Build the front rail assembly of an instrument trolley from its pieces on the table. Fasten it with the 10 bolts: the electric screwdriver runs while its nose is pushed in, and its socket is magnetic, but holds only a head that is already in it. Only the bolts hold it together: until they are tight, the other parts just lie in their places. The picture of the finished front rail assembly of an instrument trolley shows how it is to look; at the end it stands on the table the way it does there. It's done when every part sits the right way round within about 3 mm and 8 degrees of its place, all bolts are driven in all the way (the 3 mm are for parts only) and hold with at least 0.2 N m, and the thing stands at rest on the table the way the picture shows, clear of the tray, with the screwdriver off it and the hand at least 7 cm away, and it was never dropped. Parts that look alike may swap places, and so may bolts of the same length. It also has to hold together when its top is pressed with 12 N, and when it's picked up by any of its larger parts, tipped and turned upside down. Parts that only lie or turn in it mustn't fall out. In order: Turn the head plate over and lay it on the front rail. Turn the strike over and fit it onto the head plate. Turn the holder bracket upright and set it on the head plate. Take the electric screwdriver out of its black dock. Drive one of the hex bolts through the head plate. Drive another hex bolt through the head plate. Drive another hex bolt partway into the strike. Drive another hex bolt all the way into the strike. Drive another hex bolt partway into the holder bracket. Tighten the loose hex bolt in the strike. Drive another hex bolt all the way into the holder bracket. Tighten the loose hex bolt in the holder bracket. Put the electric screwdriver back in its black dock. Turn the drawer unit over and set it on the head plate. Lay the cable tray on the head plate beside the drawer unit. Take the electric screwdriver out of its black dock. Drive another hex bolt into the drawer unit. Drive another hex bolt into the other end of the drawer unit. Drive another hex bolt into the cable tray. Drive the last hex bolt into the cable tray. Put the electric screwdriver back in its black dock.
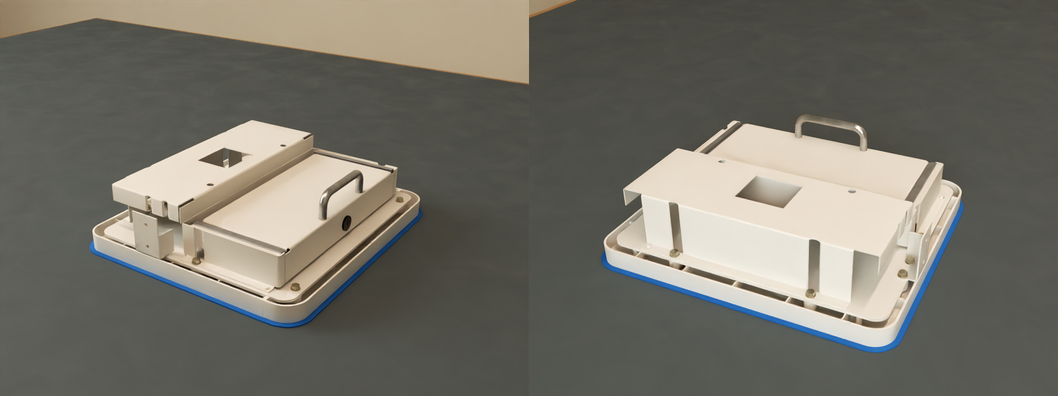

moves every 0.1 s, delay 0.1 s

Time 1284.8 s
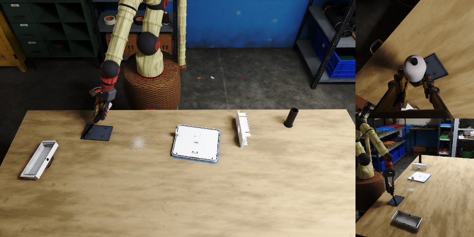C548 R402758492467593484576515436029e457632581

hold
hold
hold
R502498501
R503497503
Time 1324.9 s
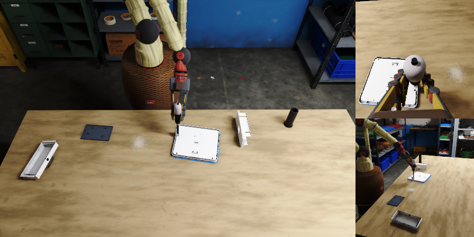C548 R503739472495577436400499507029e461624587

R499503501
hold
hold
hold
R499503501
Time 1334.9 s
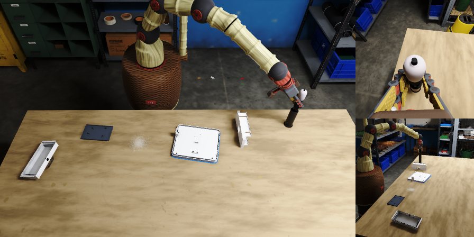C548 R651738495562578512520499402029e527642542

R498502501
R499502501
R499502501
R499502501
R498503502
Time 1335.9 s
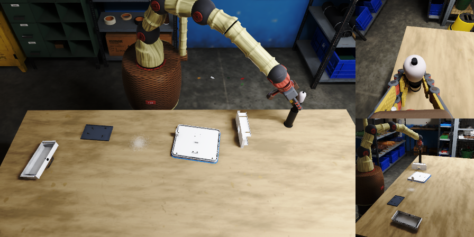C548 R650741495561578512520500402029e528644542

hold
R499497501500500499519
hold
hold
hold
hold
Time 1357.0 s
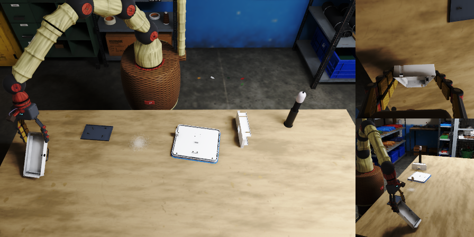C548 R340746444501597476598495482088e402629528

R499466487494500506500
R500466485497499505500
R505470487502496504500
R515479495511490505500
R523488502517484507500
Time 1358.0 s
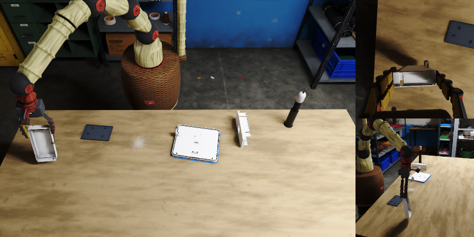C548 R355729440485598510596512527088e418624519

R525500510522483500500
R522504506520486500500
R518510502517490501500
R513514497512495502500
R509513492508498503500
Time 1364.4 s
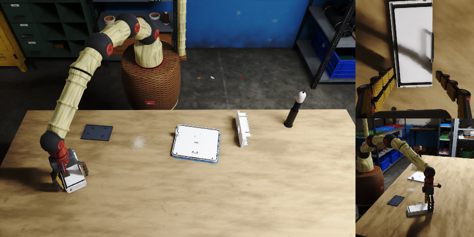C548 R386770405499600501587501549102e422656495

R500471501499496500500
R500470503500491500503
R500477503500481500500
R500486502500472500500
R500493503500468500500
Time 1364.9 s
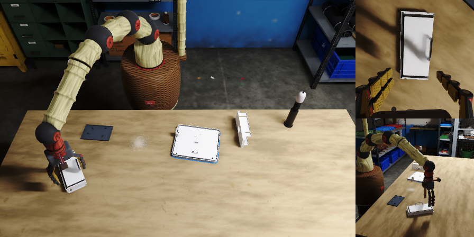C548 R386758406499600500579501561106e423649498

R500493503500467500503
R500494504500467500500
R499494504500467500500
R499495504500467500500
R500495504500467500500
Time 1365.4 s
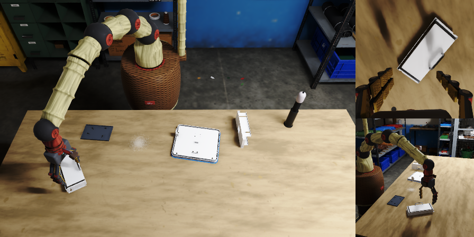C548 R386756407499600500530501596106e423647499

R500497504500467500500
R500497503500467500500
R499498503500467501500
R500498503500467501500
R500498504500467500500
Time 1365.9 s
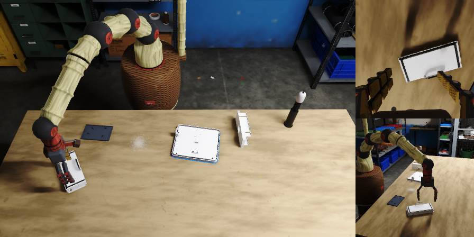C548 R385755408499600499468501595108e423646500

R500498504500468500500
R499499504500468500500
R499499503500467500500
R499500503500467500500
R500500503500467500500
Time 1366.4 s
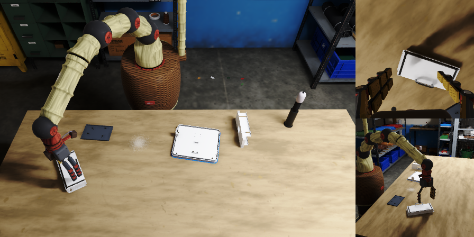C548 R385755410500600499419501559108e422646500

R500501503500467500500
R500502503500467500500
R500504503500467501500
R500505503500467501500
R500505502500468500500
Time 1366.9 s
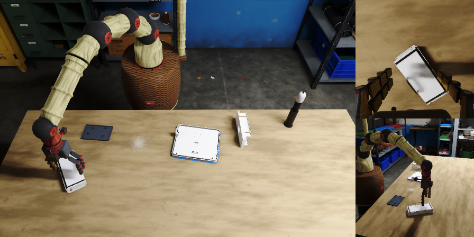C548 R384757411500600500400500501108e422646500

R499505503500471500500
R499504503499477500500
R500503503499483500500
R501500502500491500500
R501499501500497500500
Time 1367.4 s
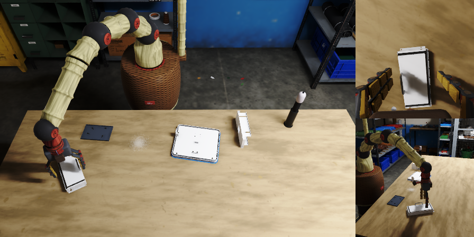C548 R383761412501600500411501454108e421647500

hold
hold
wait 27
R501499501500500500497
R501506503500500501507
R501516505499500501505
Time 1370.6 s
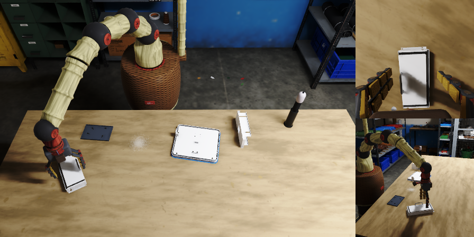C548 R383761412501600500413501451108e421648500

R501520505
R500519503
R500516502
R501514501
R501507501
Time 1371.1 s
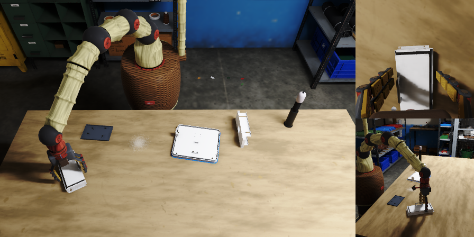C548 R383771413500600500413500451103e420652499

hold
hold
hold
hold
hold
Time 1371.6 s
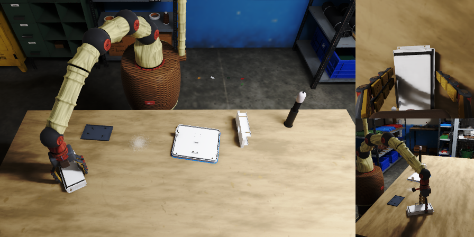C548 R383773413500600499413500451103e420653498

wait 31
R501498501500500501460
R501498501500500501460
R501498501500500500460
hold
R501498501499500500460
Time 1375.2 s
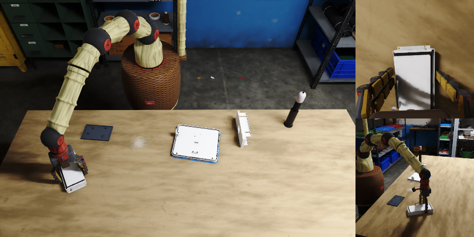C548 R383774413500600499413499451099e420653498

R501498501499500500460
R501498501500500500490
R501498501500500500490
R501498501500500501490
hold
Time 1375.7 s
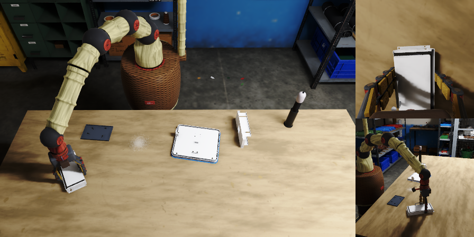C548 R383773413500600499413500451088e420653498

hold
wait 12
R501495501
R502486501500501500500
R508477502500504500500
R522477504500511500500
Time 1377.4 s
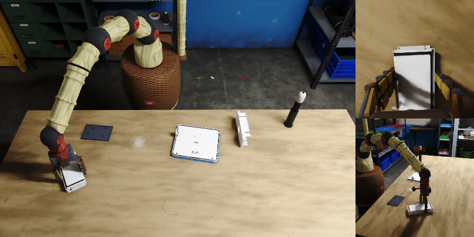C548 R383771413500600499412500453088e420652499

R537485508500517500500
R546492510500521500500
R548493511500523500500
R547494512501524499500
R547493513501523499500
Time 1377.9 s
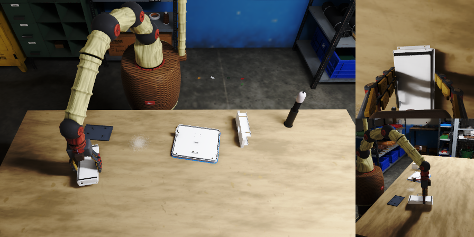C548 R405766418499600498401499487088e431640503

R548493512501523499500
R549494513501523499500
R549495514501523499500
R548494516501523499500
R548493516501523499500
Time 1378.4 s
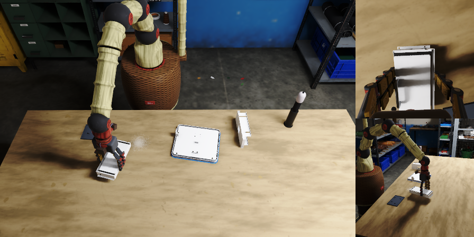C548 R430764424499600498405499531088e444631507

R548492516500523499500
R548493516500523499500
R548493517501524499500
R548494518501524498500
R548495518501523498500
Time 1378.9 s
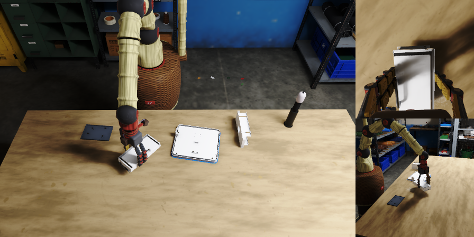C548 R456762432498600498428500569088e457624513

R549494518501523499500
R550494518501523499500
R551494519500523499500
R552494520500523498500
R552494520500523498500
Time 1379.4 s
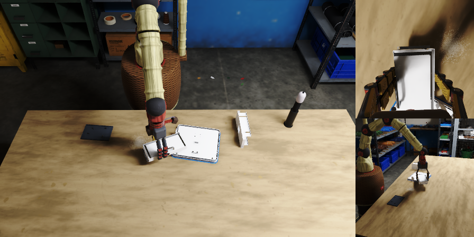C548 R483761442498600498464501593088e469620519

R552494519501524498500
R553494519501524498500
R552495518500522498500
R546499516500519499500
R535504513501515499500
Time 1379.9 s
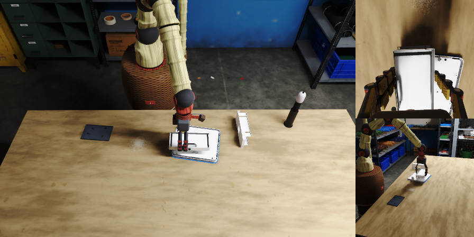C548 R511759452498600499506501600088e482618525

R519510507501509498500
R505512502500503498500
R498507501
hold
R499496501
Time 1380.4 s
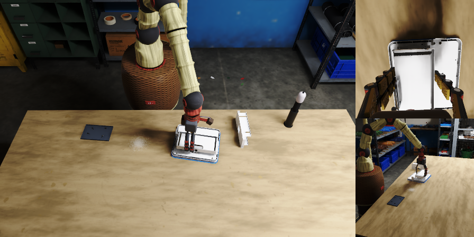C548 R518765454499600500518500598088e488621524

R500497501
hold
hold
hold
hold
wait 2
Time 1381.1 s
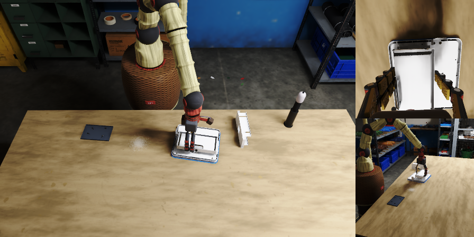C548 R518765454499600500517500598088e488621524

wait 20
R498499501
R497504500
R496507499
R496507499499500499500
R497504500
hold
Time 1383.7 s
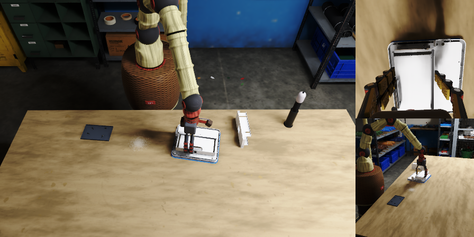C548 R517768453499600500517501598088e488623522

hold
hold
hold
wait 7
R499498501
R499500500499500500500
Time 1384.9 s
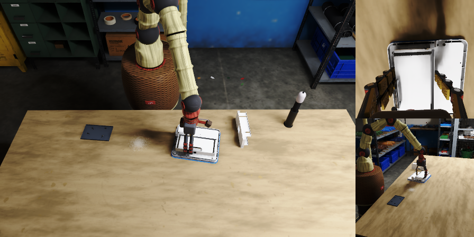C548 R517769454500600499517501598088e488623522

R498501500
R498500501499500499500
R499500501
R499502500
R499497501
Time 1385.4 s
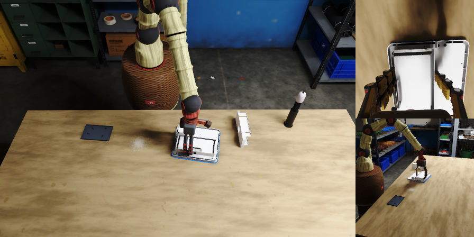C548 R517770453499600499517501598088e488623522

hold
hold
hold
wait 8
R499498500
R500499499
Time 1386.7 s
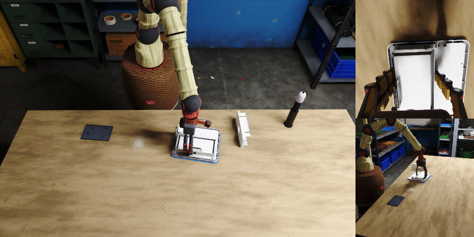C548 R517770453500600498517502598088e488623522

hold
R500499500
R500499501
R500499502
R499499502
R498499502
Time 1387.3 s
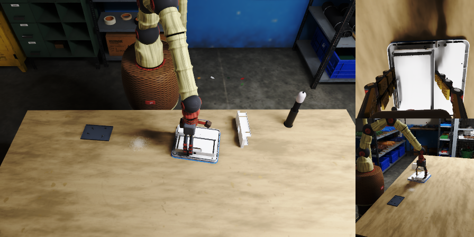C548 R517770453500600499517501598088e488623522

R497499501
R498499499
hold
R500498499
hold
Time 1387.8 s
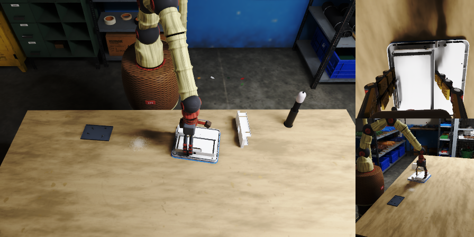C548 R517770453500600499517501598088e488623522

R499498500
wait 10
R499499501499500500514
R499499501499500500511
hold
hold
hold
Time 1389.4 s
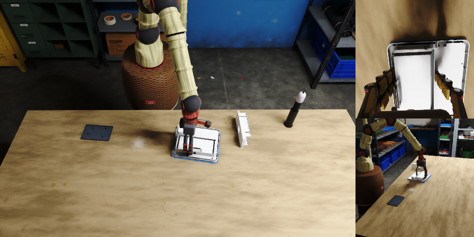C548 R517770453500600499517501598089e488623522

hold
hold
hold
hold
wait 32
R499490501
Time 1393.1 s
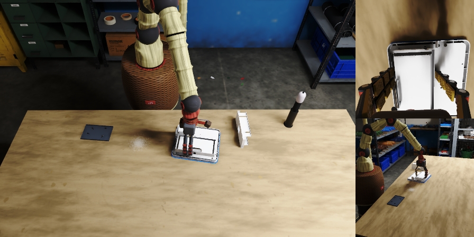C548 R517770453500600498517502598099e488623522

R499480501
R499472501
R500471502500499500496
R513476506500490501500
R529483511500480501492
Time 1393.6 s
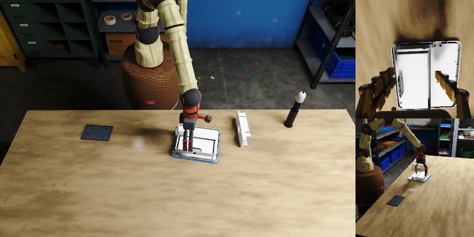C548 R517760454500600498517502599099e486618527

R540489514500472501500
R544492515500469501489
R544492515500468500500
R543491514501468500497
R542489514501468500500
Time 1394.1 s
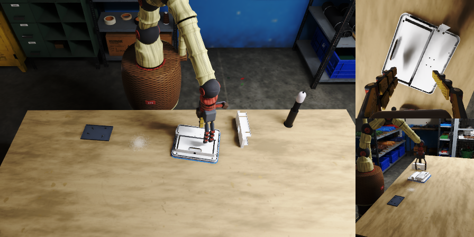C548 R537755461499600497468503595087e495617532

R543489515500468500497
R543490517500468500500
R544491517500468500496
R545491517501468500500
R546492516501468500497
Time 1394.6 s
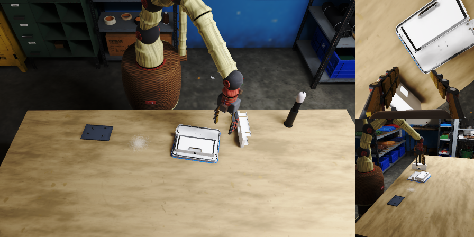C548 R561750469499600497420501560075e505618535

R544492515501469500500
R541493514500471499500
R532493512500477499500
R523494509500483499500
R512496505500490500500
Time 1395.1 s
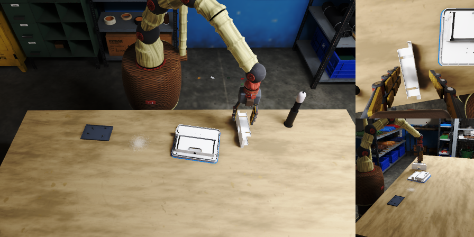C548 R584747477499600498400499510072e516622538

R504498502500497500503
hold
hold
hold
R498498501500500499497
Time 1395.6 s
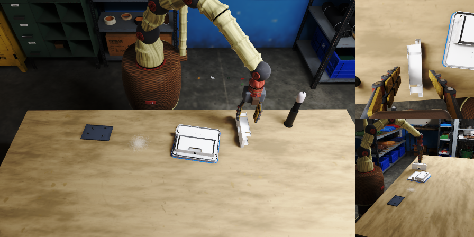C548 R587747478499600498400499501074e518623538

hold
R499498501500500500500
R500498501500500500505
hold
hold
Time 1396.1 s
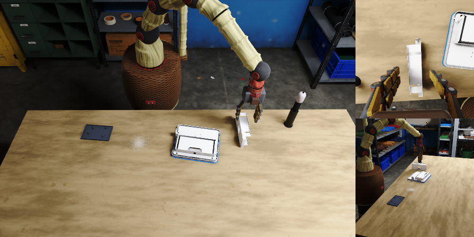C548 R587747478500600498400500501073e518623538

hold
hold
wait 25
R498503502500500500491
R498512503
R499519504500500499488
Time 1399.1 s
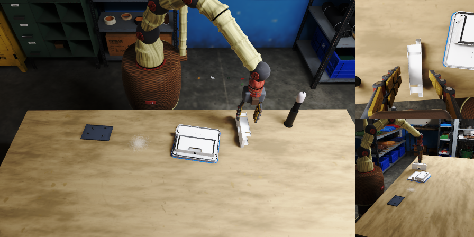C548 R587747478500600498400500501070e518623538

R499520503
R498517502
R498513501
R499508501
R499503501
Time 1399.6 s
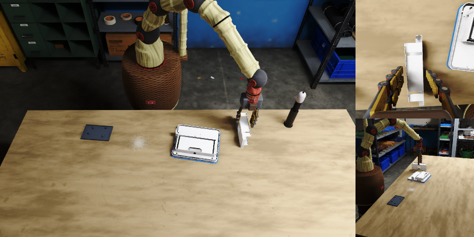C548 R587757479500600498400500501058e520627536

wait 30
R499498501500500500460
R499498501500500500460
R499498501500500500460
hold
hold
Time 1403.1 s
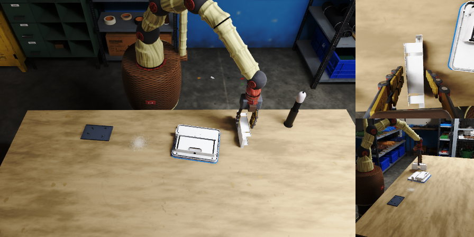C548 R587759479500600498400501501054e521628536

R499498501500500500460
R499498501500500500490
R499498501500500500490
R499498501500500500490
hold
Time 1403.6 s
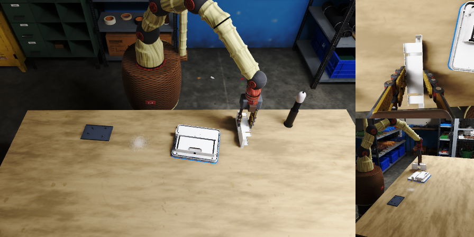C548 R587759479500600498400500501041e521628536

hold
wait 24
R499494501499499500500
R500484501
R500475499495494500500
R500470494488485501500
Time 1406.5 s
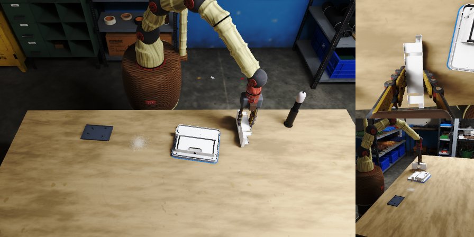C548 R587755479500600497400500499040e520627537

R499472492482479503500
R501476491480476504500
R502481490479476506500
R502486489479476509500
R501492489478477511500
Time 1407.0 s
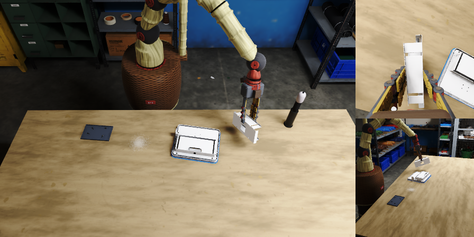C548 R587744473501593465408487462040e516618547

R502495489478477512500
R502499490479478513500
R502501489479479515500
R501505488478481517500
R501507487478482518500
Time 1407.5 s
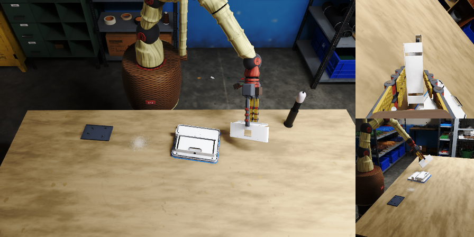C548 R588744467502574432437449442040e518621554

R502509486478483519500
R502513486478485520500
R502519486478487521500
R501524486478488523500
R500527488480491521500
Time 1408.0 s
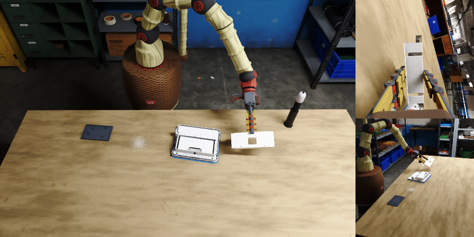C548 R590752458502543410478412458040e528637553

R499529492484494516500
R499527495490496510500
R498523499495498504500
R498515501498499501500
R498506501
